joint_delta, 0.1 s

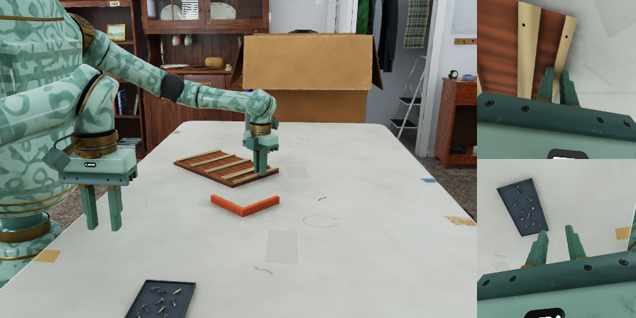R joints 44 65 -43 129 114 -123 7, 368 -302 152, 0 0 -100, -100 1 0, 30. L joints 59 32 -47 56 86 -104 -86, 580 343 25, 0 -1 -100, 75 -66 0, 12. Torso joints 314. Base. Camera 666 -904 458, -12 95 -30, 99 12 -1

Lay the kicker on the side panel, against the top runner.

R501499499499500499501500 L498497500493494508493488
